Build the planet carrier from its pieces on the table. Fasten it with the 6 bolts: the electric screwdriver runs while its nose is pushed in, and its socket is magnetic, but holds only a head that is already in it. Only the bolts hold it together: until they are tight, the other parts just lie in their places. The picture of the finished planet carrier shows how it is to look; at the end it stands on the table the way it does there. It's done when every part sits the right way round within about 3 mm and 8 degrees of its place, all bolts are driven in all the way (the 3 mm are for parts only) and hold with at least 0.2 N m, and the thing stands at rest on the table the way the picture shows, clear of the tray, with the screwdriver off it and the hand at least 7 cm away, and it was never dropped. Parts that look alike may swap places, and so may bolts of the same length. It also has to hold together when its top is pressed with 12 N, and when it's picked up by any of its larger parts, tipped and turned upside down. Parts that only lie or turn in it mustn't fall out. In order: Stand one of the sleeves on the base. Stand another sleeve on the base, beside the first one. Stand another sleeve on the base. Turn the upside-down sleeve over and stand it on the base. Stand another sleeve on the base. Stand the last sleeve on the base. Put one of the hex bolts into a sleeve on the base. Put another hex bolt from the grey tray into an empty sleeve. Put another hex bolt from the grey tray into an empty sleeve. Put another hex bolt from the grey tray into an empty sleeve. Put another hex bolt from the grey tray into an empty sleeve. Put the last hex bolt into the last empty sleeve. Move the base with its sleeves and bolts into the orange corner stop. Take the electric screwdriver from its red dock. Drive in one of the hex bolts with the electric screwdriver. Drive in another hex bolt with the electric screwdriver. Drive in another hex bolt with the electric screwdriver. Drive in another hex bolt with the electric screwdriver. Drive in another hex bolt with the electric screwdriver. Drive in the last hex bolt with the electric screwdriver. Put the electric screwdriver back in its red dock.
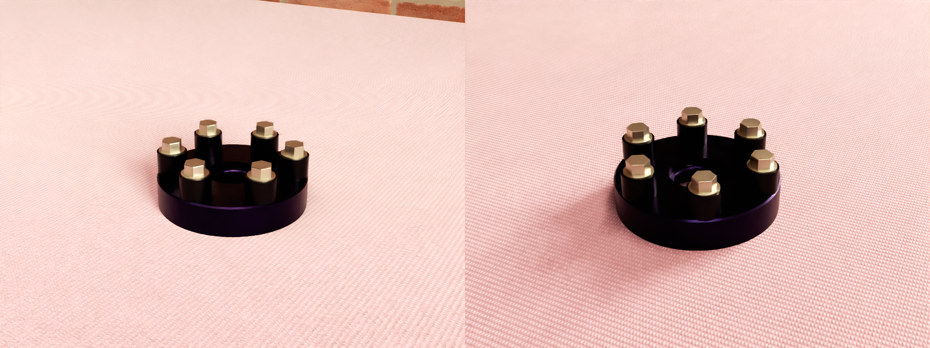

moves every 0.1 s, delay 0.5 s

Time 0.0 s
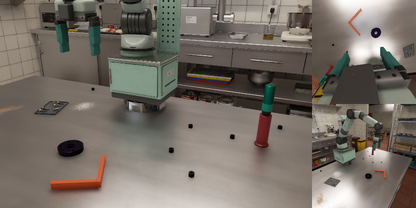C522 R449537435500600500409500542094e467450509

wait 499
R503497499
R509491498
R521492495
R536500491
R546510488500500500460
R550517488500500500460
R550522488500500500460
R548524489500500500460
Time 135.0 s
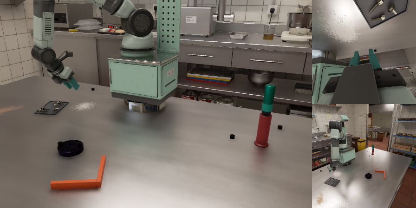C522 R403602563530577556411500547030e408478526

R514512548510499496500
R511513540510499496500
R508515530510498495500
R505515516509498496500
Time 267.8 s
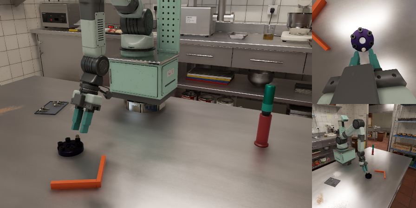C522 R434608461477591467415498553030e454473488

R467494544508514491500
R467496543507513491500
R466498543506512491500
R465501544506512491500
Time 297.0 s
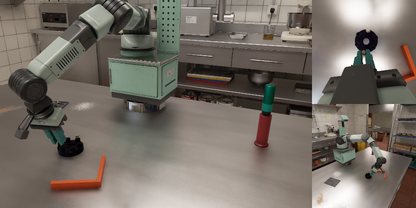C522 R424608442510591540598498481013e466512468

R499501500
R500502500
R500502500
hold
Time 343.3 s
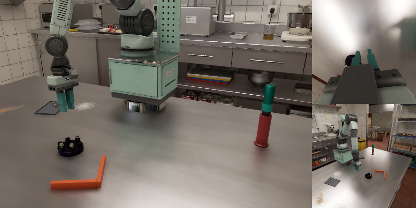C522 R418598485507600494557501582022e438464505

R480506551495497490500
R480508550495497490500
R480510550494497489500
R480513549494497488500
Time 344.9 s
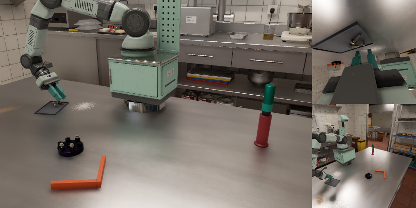C522 R390613553564570469543500590022e391500564

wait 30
R500500500500500500491
R500501501500497500500
R500502502500493500500
R500503502500492500500
R500503501500494500500
R501503501
R501505500500499500500
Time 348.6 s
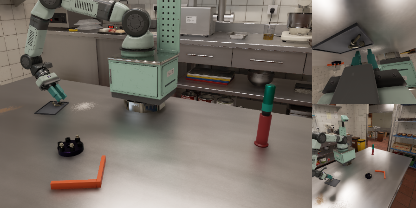C522 R390613553564570469543500590022e391501564

R500506500
R500506500
R500504500
R500503500
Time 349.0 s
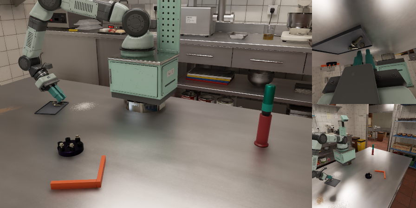C522 R390614554567570475534500594013e390502561

R499502500
R499502500
R500502500
R501502500
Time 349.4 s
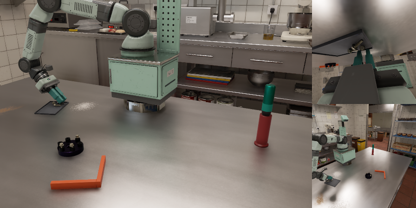C522 R390617554567570476534500594013e390504561

R501502500
R500502500
R500502500500500500487
R500500500
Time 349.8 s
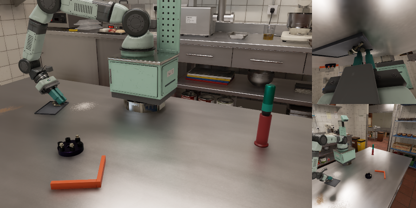C522 R390618554567570476534500594013e390505561

hold
hold
hold
hold
hold
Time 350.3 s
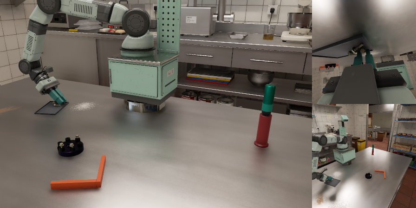C522 R390618554567570476534500594013e390506561

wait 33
R500498500
R500488499
R502479495500501500500
R506476481
R512479465500502500500
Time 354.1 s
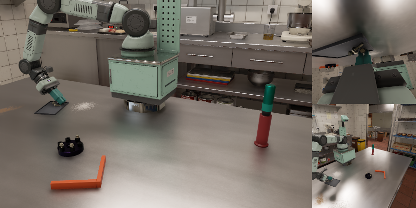C522 R390618554567570476534500594004e390505561

R516484454
R518488448500502499500
R518493446
R518496447500502500500
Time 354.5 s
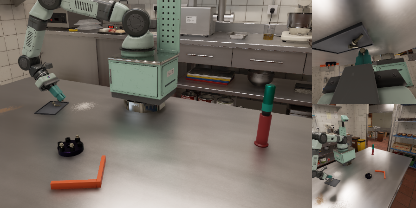C522 R391612553566571475534500594004e391501561

R518498447
R518499448499502500500
R518500448
R518502447
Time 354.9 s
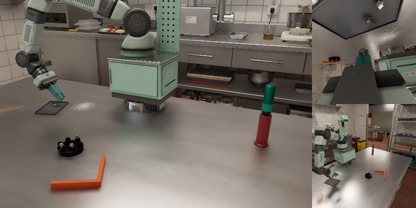C522 R397606533566570474537500593004e394492552

R518504447500501500500
R518506447500502500500
R517508447500502500500
R516512450500502501500
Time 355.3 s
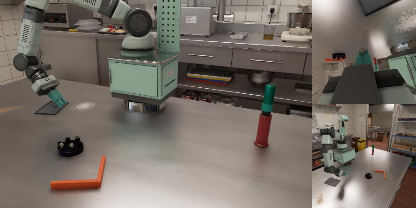C522 R405606511566570473539500592004e397490540

R515516455499502501500
R512519464499502500500
R507520478500502500500
R504519490
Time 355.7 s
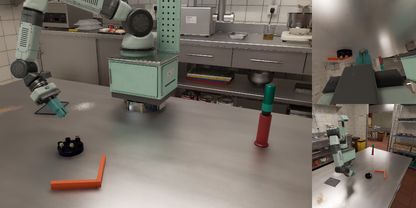C522 R413608488565570472540500592004e400491528

R501512497
R500505499499501500517
R499501500
R499500501500500500500
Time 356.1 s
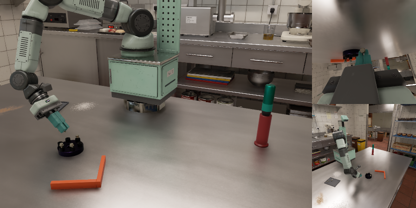C522 R419615471565570470542500591004e402498517

R500500500
R499499500500500499500
R496497502498500495500
R491494505496500492500
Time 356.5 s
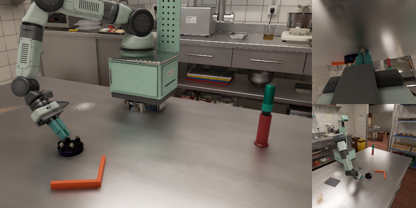C522 R419619469564570469543500590014e401503515

R490494505495500490500
R491496505495500490500
R495498503497500493500
hold
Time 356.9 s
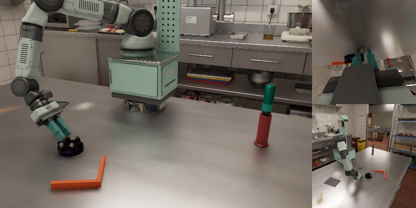C522 R419618470565569469543500590021e401504516

hold
hold
hold
hold
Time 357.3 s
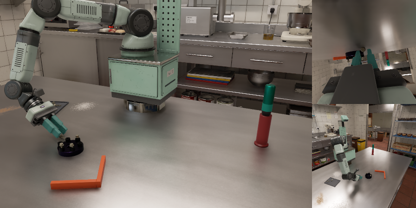C522 R415616472574558465543500590021e397509520

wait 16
R500501500
R500502499
R500504499
hold
R500503500
R500502500
R500502500
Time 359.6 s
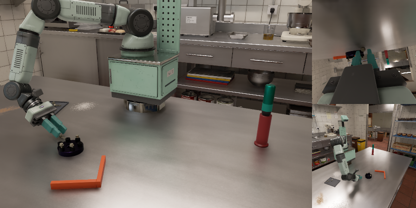C522 R415616472574557465543500590021e396511521

R500502499
hold
R500502500
R500500500
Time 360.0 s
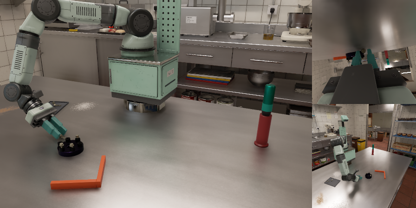C522 R415618471574557465543500590021e396512521

hold
hold
hold
hold
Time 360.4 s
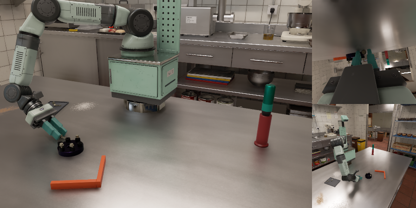C522 R415618471574557465543500590021e396513521

hold
R500500500500500500478
hold
hold
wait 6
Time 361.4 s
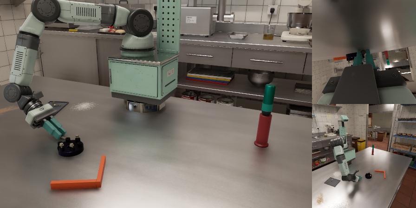C522 R415618471574557465543500590013e396513521

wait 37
R501498500500500501500
R501492500501499503500
R501486498503498506500
R502486497505496511500
R504487495506495515500
R506487493507495516500
R508488492507495516500
R510489490506494517500
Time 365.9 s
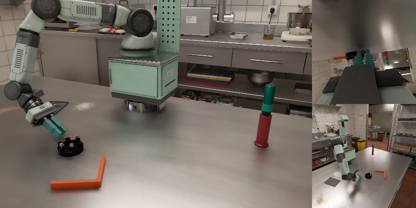C522 R415616471573559466542500591013e397511520

R511490489506494518500
R512491488506494518500
R513493487505495518500
R514494486505495518500
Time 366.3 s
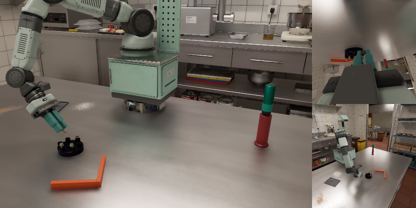C522 R417611469561576476536500593013e405496514

R514495487505495518500
R514495486504494518500
R515495486504494518500
R514496487504495518500
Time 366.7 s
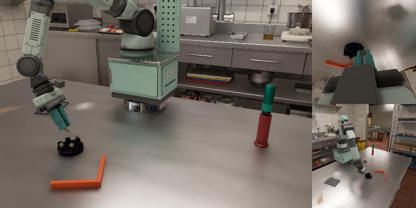C522 R422607464541591488528500596013e419483504

R513498487503495518500
R512499488503495518500
R512501490503495518500
R512502491502494518500
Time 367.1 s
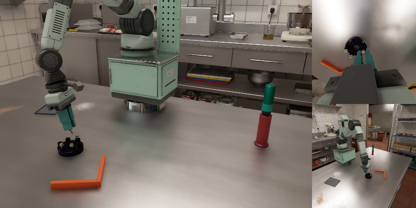C522 R428605459516599496520501598013e439476493

R510502493501494518500
R508503495501495519500
R506504497501496516500
R504507498500497511500
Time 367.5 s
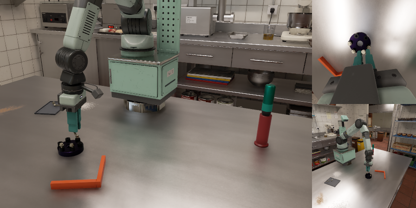C522 R433604453490600501513501599013e463474484

R501508500500498506500
R500505500500499503500
R500501500
hold
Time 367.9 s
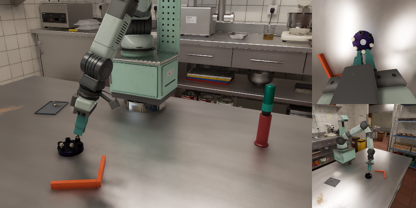C522 R437605451465594501505501600013e490481479

hold
hold
hold
hold
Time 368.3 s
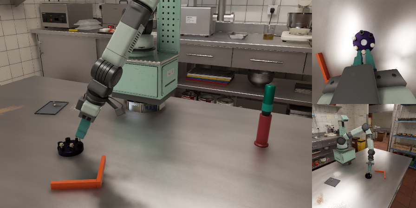C522 R438607450457590500502502600013e501487478

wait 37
R501502500
R501504500
R501504500
R501503500
R500502500
R500502500
R500502500
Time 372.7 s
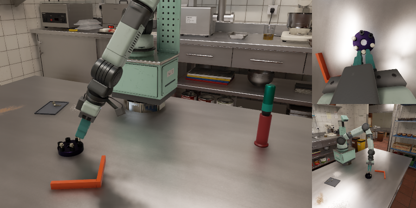C522 R438607451457590500502501600013e501488478

hold
R500501500
R500502500
hold
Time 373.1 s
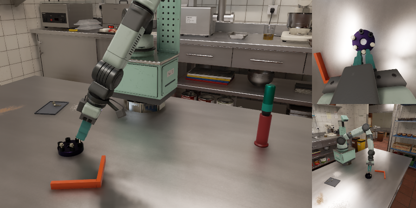C522 R438609451457590500502501600013e501489478

R500501500
R500502500
hold
R500503500
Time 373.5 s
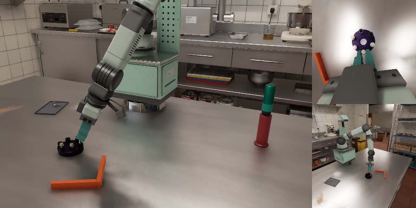C522 R438610451457590500502501600013e501489477

R500504501
R501504501
R501504500
R501505500
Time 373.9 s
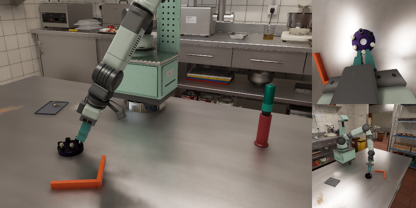C522 R438610451457590500502501600013e501490477

R500505500
R500504500
R500503500
R500502500
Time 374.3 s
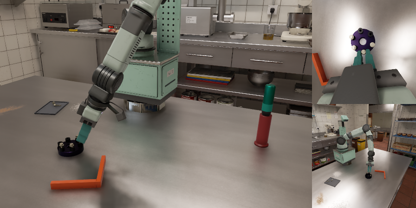C522 R438612451457590500502501600013e501491477

R500502500500500500517
hold
hold
R499500500
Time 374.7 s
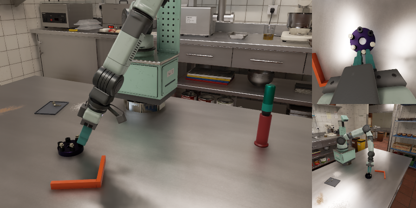C522 R438614451457590500502501600013e501493476

hold
R500498500
R501496500
R501494500
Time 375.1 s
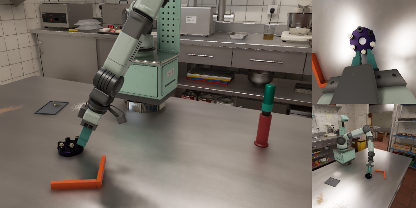C522 R439614451457590500502501600027e501493476

R501494500
R502494500
R502494500
R501494500
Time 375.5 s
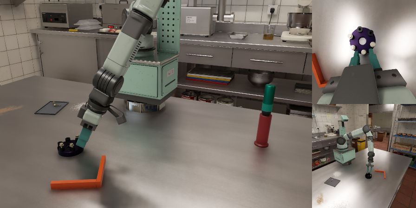C522 R438614451457590500502501600030e501493476

R501494500
R501495500
R501497500
hold
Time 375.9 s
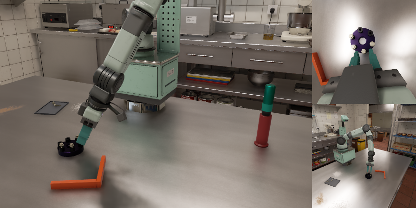C522 R439612451457590500502502600030e502491477

hold
hold
hold
hold
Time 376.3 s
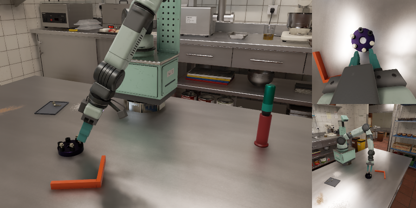C522 R439609451457590500502501600030e502489478

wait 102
R500496501500500497500
R499490503500500493500
R494486509500500488500
R489485518500500484492
R484486529500500482500
R480487537500500482500
R478489541500498483500
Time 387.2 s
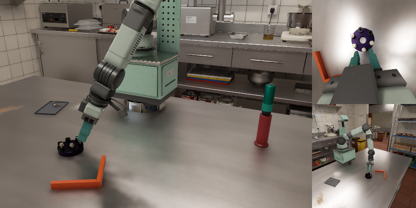C522 R440609451458591500502501600030e501488478

R478492542500496485500
R478495540500492487500
R481497535501487489500
R483498532501484491500
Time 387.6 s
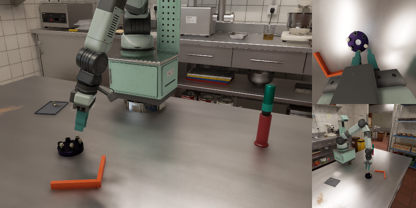C522 R436603458478598500503501600022e477473484

R482498532502483492500
R482499531502483492500
R482500531503483492500
R481501533503483492500
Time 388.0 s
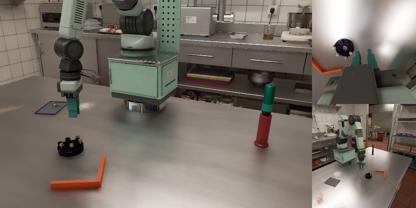C522 R426599475500600499496501600022e446465499

R482501533504483492500
R481501534504483493500
R481501533505483493500
R480501533505483493500
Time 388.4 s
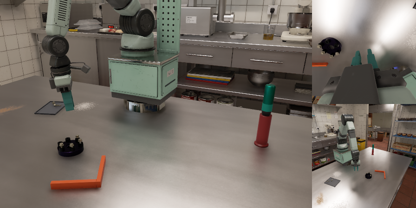C522 R419598488512599503473501596022e432464510

R480502533506483493500
R481502532506483494500
R481503532506482495500
R481503532507482495500
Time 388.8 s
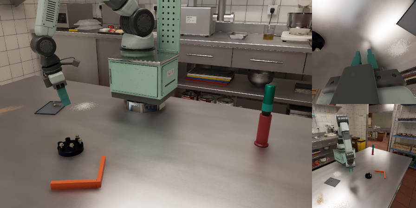C522 R411599502521597511450501587022e422467518

R482503530507483495500
R482504529507483496500
R483505528507483496500e492512499
R484505527508483497500
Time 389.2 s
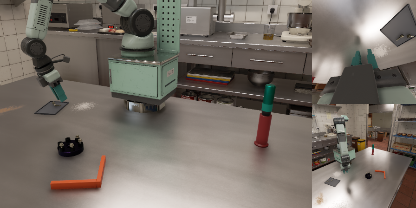C522 R403599516527593525430501572022e416471521

R484505527508483497500
R484506526508483498500
R485506525508483498500
R486506522509482499500
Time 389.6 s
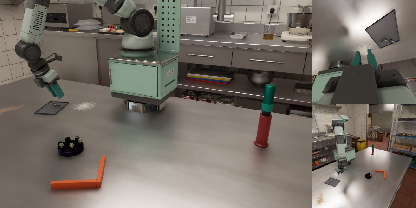C522 R395601529525588540414501551022e412475522

R487507520509482499500
R488507518508483500500
R489508517508483500500
R490508514509483501500
